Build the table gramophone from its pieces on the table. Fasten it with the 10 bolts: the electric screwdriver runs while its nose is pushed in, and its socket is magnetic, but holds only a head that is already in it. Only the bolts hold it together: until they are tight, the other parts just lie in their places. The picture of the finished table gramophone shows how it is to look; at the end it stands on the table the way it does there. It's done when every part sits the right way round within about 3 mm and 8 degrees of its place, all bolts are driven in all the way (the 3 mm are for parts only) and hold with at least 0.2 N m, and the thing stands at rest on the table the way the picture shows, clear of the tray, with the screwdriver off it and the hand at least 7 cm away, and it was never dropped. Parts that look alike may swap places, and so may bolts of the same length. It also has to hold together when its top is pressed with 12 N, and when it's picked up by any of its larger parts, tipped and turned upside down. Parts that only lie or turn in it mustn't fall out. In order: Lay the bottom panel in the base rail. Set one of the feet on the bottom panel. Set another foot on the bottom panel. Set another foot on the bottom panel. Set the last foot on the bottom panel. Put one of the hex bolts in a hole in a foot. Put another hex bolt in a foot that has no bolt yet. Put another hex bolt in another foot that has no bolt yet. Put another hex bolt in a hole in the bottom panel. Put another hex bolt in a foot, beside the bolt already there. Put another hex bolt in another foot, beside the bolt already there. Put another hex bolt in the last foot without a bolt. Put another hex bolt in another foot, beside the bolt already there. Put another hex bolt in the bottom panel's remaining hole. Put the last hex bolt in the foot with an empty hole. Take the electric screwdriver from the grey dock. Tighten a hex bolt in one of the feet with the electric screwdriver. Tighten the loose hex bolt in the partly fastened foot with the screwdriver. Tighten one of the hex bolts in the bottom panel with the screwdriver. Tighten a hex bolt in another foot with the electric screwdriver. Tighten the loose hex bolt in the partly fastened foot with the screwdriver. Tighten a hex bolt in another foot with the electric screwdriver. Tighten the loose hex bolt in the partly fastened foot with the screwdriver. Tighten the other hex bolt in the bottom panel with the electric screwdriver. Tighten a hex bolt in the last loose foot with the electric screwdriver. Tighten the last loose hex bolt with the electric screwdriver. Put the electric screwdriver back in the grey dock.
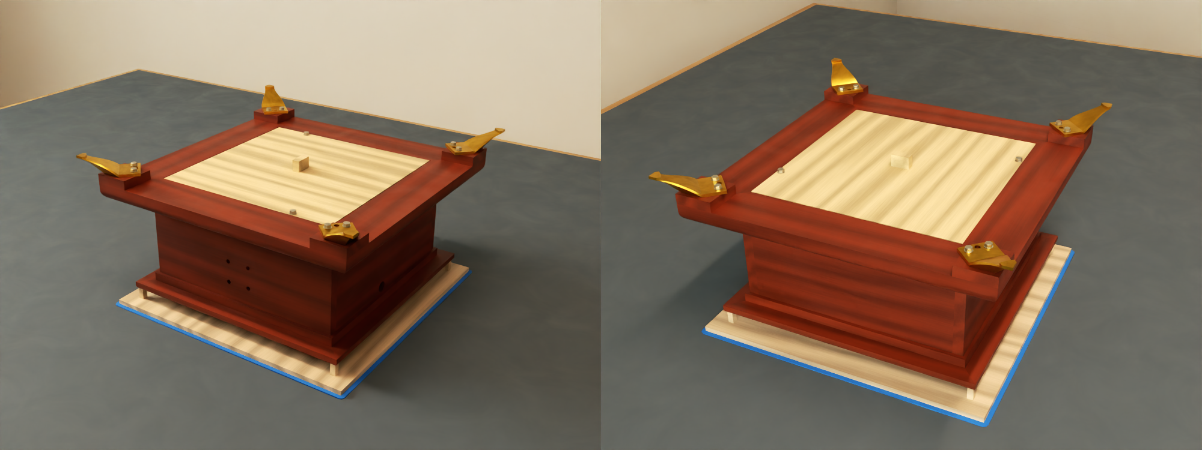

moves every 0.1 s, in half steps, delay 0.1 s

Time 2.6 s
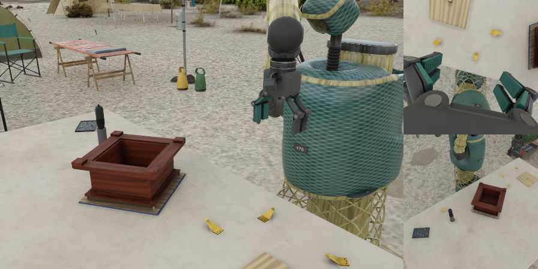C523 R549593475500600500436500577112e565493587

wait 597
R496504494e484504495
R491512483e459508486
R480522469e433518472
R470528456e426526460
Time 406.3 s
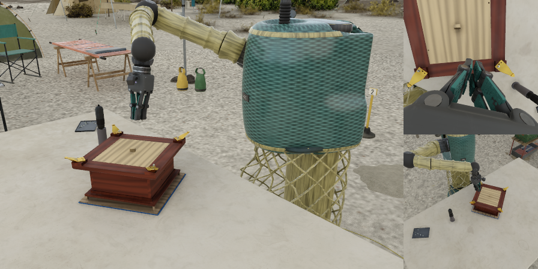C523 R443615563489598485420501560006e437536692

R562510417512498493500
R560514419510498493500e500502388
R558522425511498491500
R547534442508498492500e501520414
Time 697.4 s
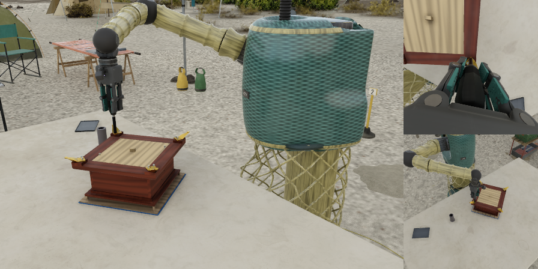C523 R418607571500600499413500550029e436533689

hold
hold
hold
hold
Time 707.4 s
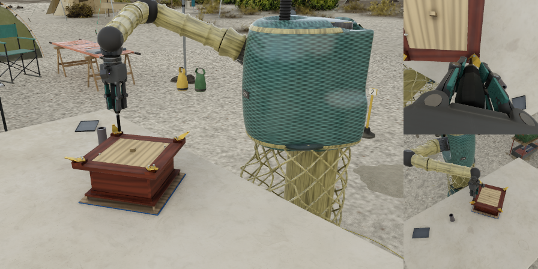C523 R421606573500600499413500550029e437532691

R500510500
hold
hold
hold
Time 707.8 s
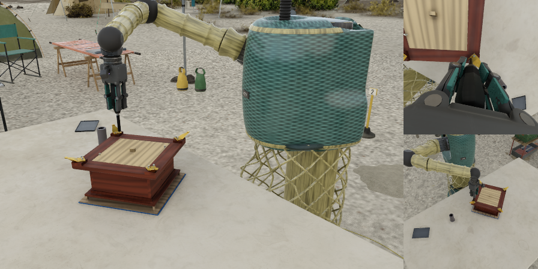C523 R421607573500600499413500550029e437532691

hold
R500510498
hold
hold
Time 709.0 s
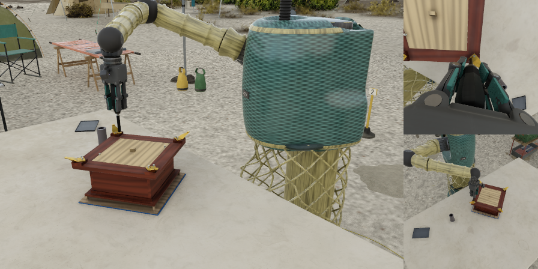C523 R421607573500600499413500550029e437532691

hold
hold
hold
R500510498
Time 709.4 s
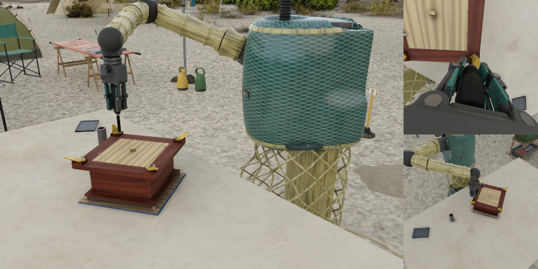C523 R421607573500600499413500549029e437532691

hold
hold
hold
hold
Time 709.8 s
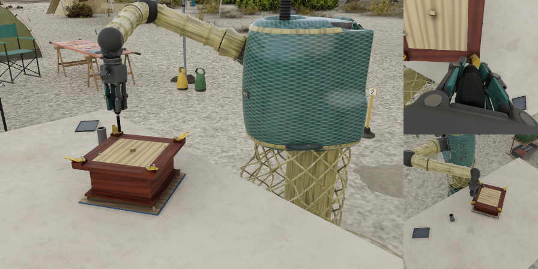C523 R421607573500600499413500550029e437532691

hold
R502510498
hold
R500510500
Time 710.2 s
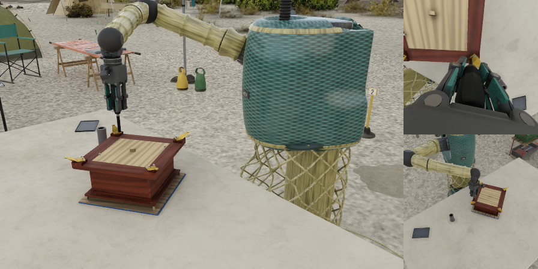C523 R421607573500600499413500550029e437532691

hold
hold
hold
hold
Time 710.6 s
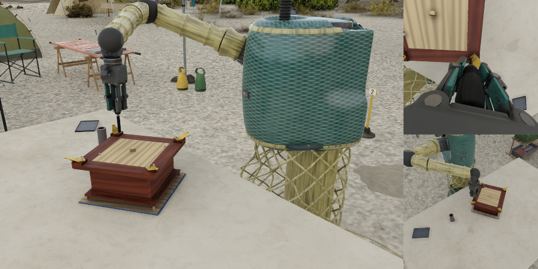C523 R421607573500600499413500549029e437533691

hold
R500510498
hold
hold
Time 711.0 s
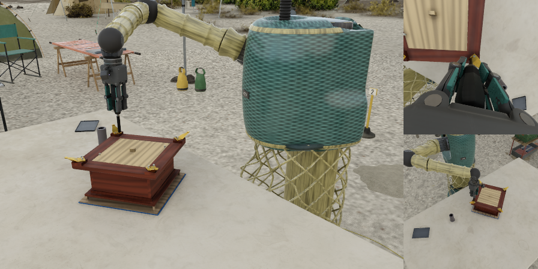C523 R421607573500600499413500549029e437532691

hold
hold
hold
hold
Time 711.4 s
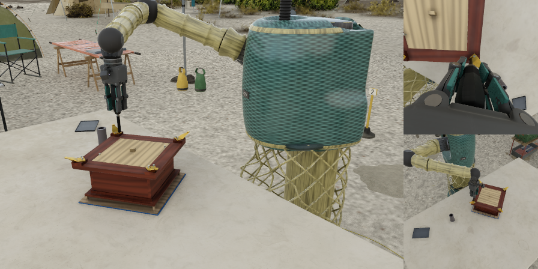C523 R421607573500600499413500549029e437532691

hold
hold
hold
R500506498
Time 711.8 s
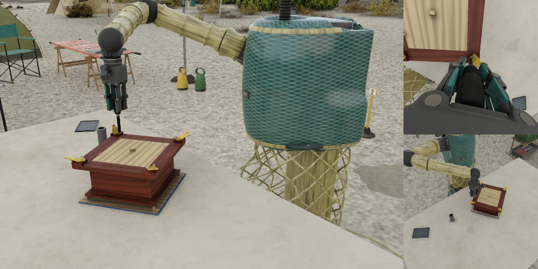C523 R421607573500600499413500549029e437532691

R500498498e498506502
R500490498
R500486498
R502480500
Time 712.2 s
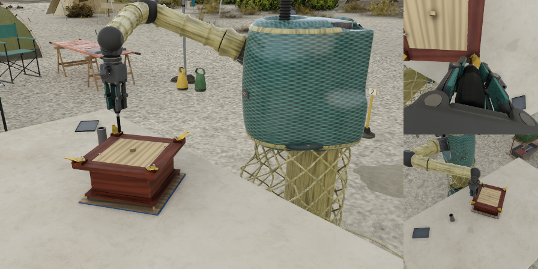C523 R421606573500600499413500549029e437533691

R504480500
R502482500
R498478496
R495476480e501494482
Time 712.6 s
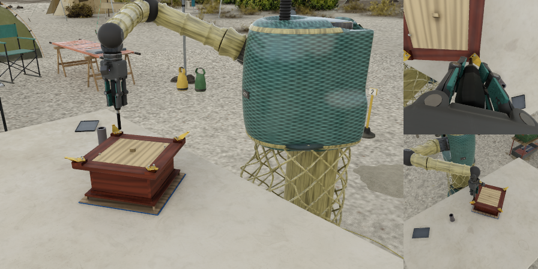C523 R421603573500600499413501550029e438531692

R494484458
R491496435e491502437
R486502419
R487504409e493506409
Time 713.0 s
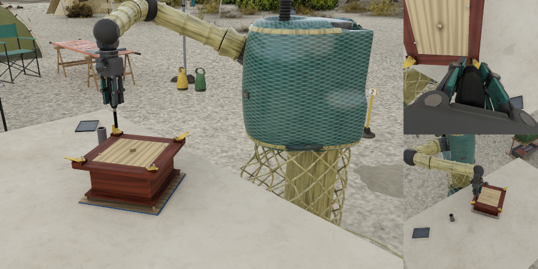C523 R420600565500600499413501550029e437530683

R487504405
R487506403e499510404
R485506403
R487506411e505516414
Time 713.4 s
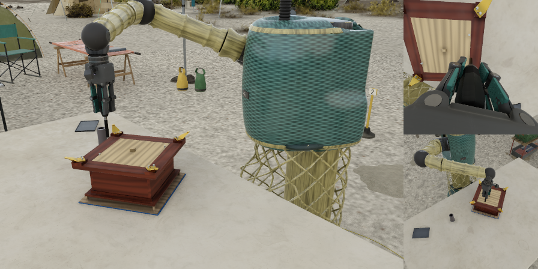C523 R416601545501600499413501550029e436532663

R490506423
R493510444
R496514466
R497512484
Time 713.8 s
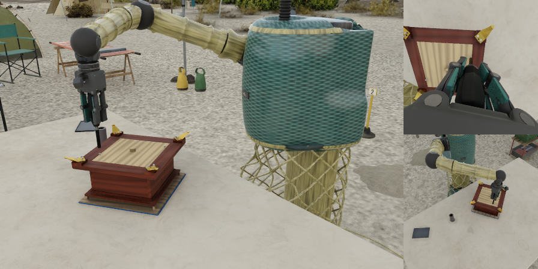C523 R413603528500600499413501550029e437535646

R498506494
hold
hold
hold
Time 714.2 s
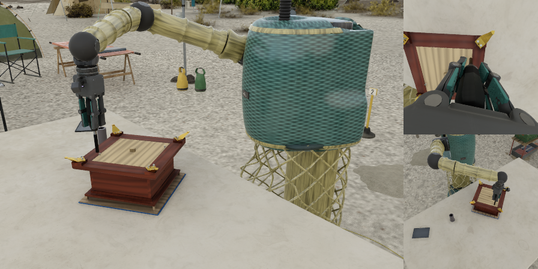C523 R413606526500600499413501550029e437536644

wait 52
R502498502
R504500508500502502500e495504510
R505502512
R505504512
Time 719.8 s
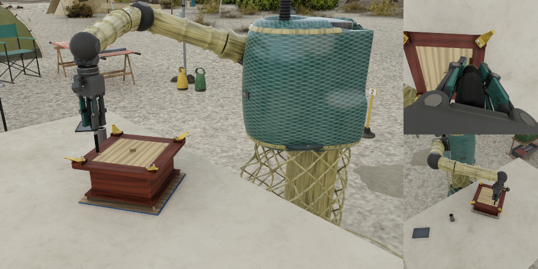C523 R413606527499600499413500550029e436536645

R504506508
R502504504502500498500
R500504500
R500504500500500500500
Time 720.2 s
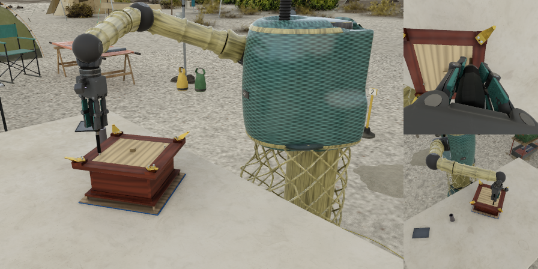C523 R414607528499600499414500550029e436536646

R502504500
R500500500
R500500500
R500498500
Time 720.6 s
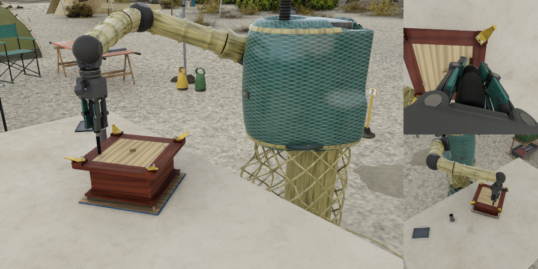C523 R414608528499600499414500550029e436537646

R500500500
hold
R500502500
R500504500
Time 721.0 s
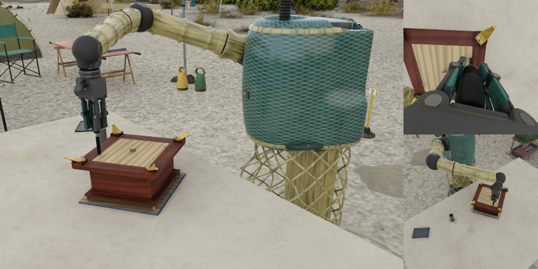C523 R413608528499600499414500550029e436537646

R500508500
R500512500
R500512500
R500512500
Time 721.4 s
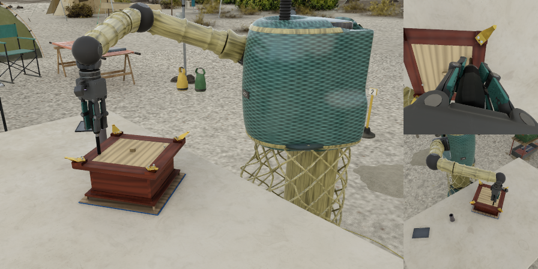C523 R413609528499600499414500550029e436537646

R500512500
hold
hold
hold
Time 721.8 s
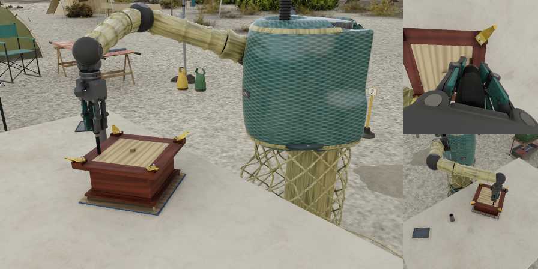C523 R413609528499600499414500550029e436537646

hold
hold
hold
R498510500
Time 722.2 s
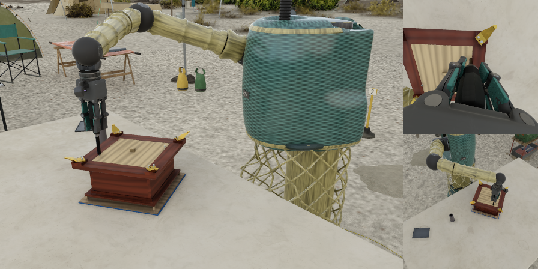C523 R413610528499600499414500550029e436537646

hold
R500512500
hold
hold
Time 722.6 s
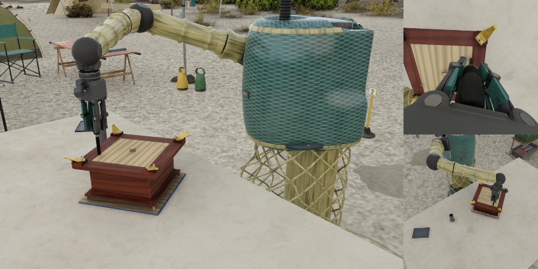C523 R413610528500600499414500550029e436537646

hold
hold
hold
hold
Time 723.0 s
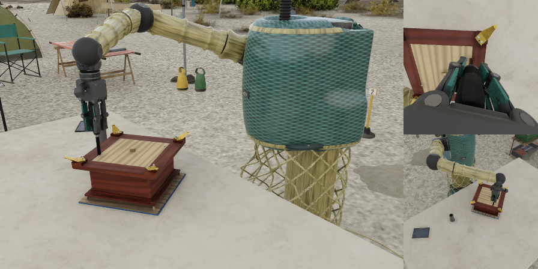C523 R413610528499600499414500550029e436537646

hold
hold
R500510500
hold
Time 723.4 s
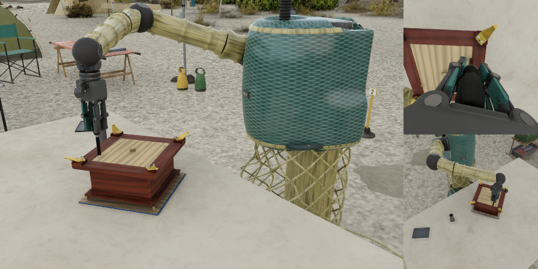C523 R413610528499600499414500550029e436537646

R500510500
R500512500
hold
hold
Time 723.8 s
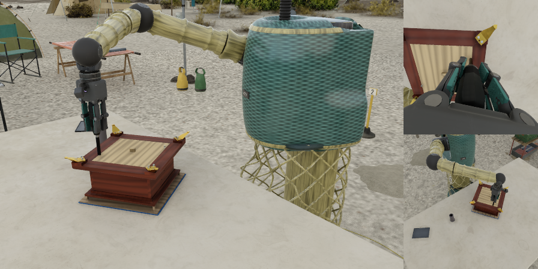C523 R413610528499600499414500550029e436537646

hold
hold
R500512500
hold
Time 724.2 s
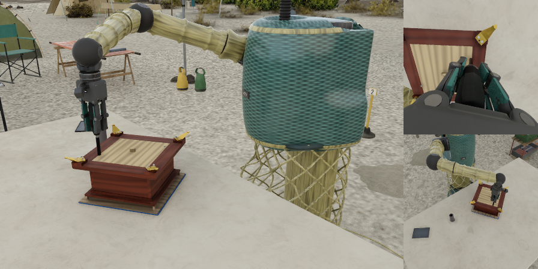C523 R413610528499600499414500550029e436537646

hold
hold
hold
hold
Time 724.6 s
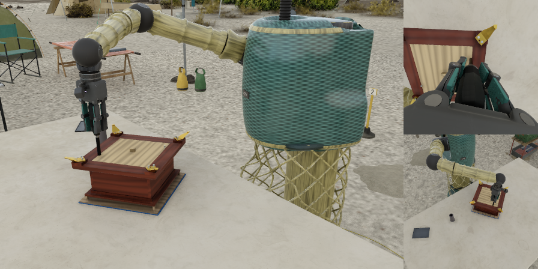C523 R413610528499600499414500550029e436537646

hold
hold
hold
hold
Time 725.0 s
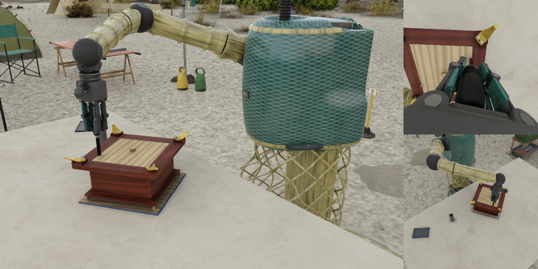C523 R413610528499600499414500550029e436537646

hold
hold
R500510500
hold
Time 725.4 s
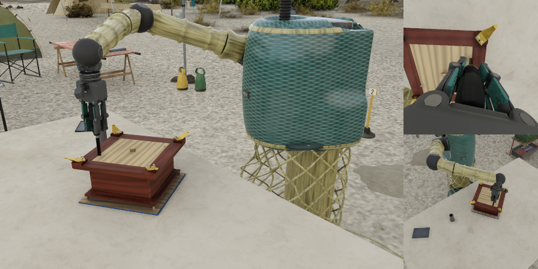C523 R413610528499600499414500550029e436537646

hold
R500512500
hold
hold
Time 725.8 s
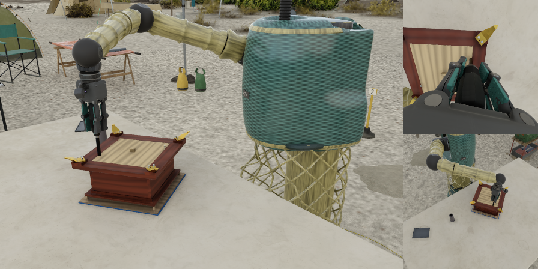C523 R413611528499600499413500550029e436537646

hold
hold
hold
hold
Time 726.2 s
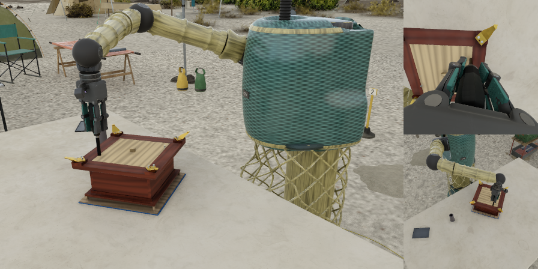C523 R413611528499600499414500550029e436537646

hold
R500504500
R500494500e500504502
R500488500
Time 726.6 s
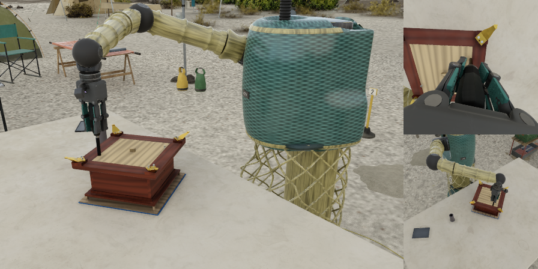C523 R413610528499600499414500550029e436537646

R500486500
R500484500
hold
hold
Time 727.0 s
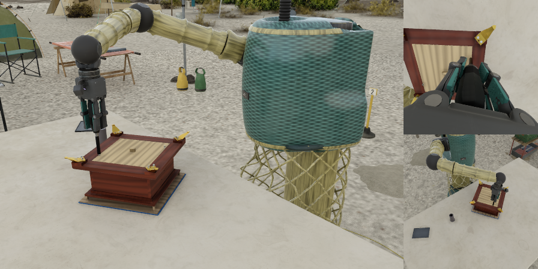C523 R413608528500600499414500550029e436537646

hold
hold
hold
hold
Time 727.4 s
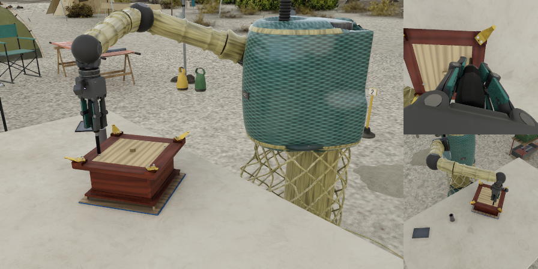C523 R413608528500600499414500550029e436537646

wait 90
R500492500
R500482500
R496470492
R491464476
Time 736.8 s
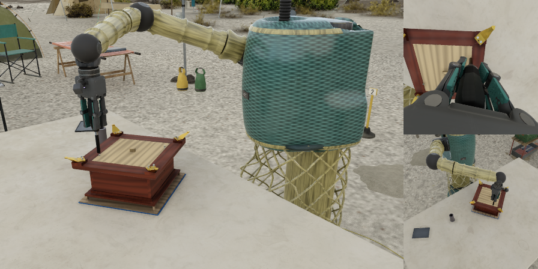C523 R413606528500600499414500550029e436536646

R482468459e508502456
R473476445
R467488442
R471496446
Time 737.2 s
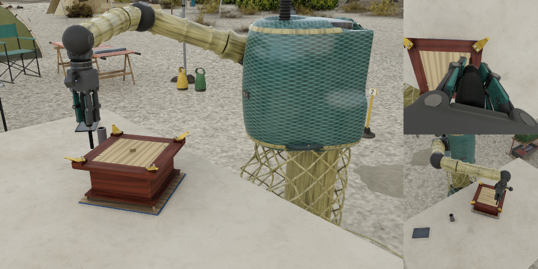C523 R409600521500600499414500550029e438536637

R478504461
R487514479
R494514492
hold
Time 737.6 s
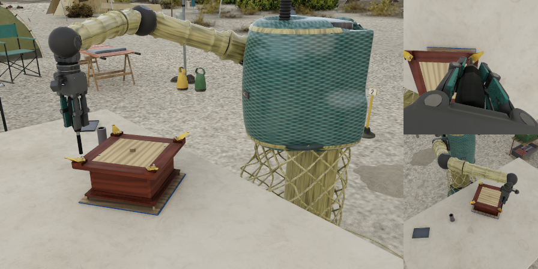C523 R404601512500600499414500550029e441539627

R502498500
hold
hold
hold
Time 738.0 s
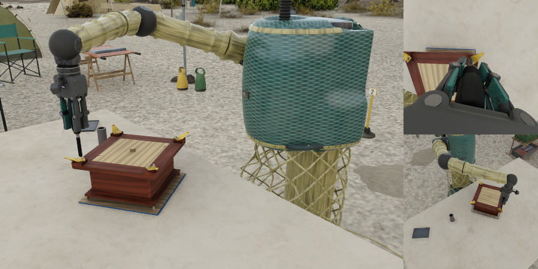C523 R404602512500600499414500550029e441539626

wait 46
R500500502
R502504506e494510508
R501506510500498498500
R502506506
R502506502500500500500
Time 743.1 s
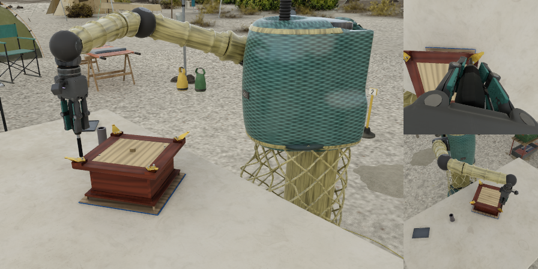C523 R404603513500600499413500550029e440540628

R502506498
R502504500
hold
R502500502
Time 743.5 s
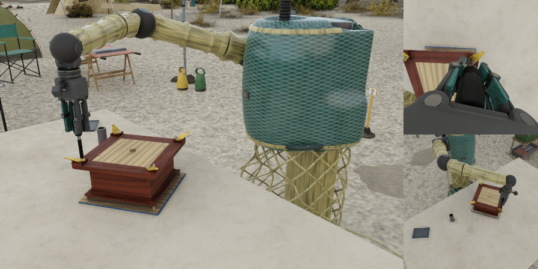C523 R404605513500600499413501550029e439541628

R502500502
R502500500
R502500500
hold
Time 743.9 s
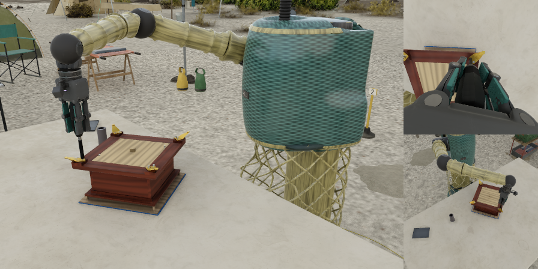C523 R404605513500600499413501550029e439541629

R500504500
R500506498
R500510498
R500512498
